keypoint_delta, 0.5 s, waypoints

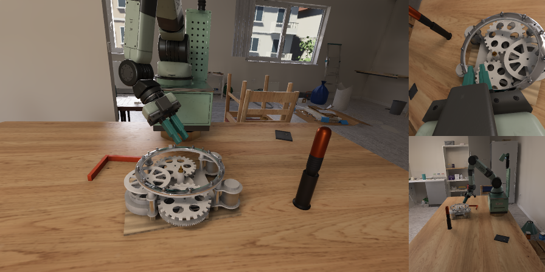R -52 241 535, 61 71 -35, -73 32 -61, 14. Camera 1158, 2 40 92, 100 -6 0

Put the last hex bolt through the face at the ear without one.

R623494531495496479488511505
